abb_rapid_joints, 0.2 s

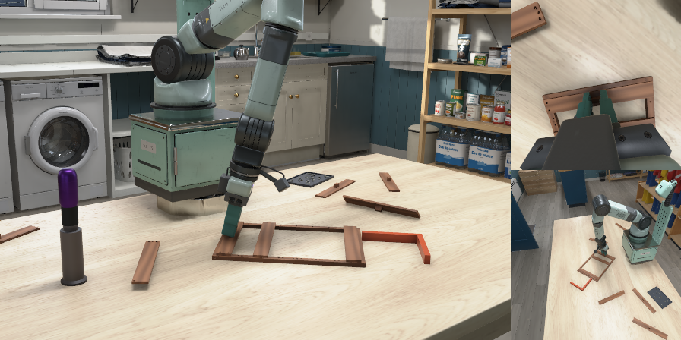R joints -12 54 -16 133 45 5 90, 280 -86 792, -17 -17 -97, -72 69 1, 18. Camera 1345 -839 1243, -77 59 -24, 61 79 1
MoveAbsJ [-11.9,53.9,-16.3,133.3,44.8,5.3,90.4], vmax, fine, tool0;
g_MoveTo 17.9;

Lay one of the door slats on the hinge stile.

MoveAbsJ [-11.8,54.0,-16.3,133.2,44.8,5.3,90.4], vmax, fine, tool0;
g_MoveTo 27.9;
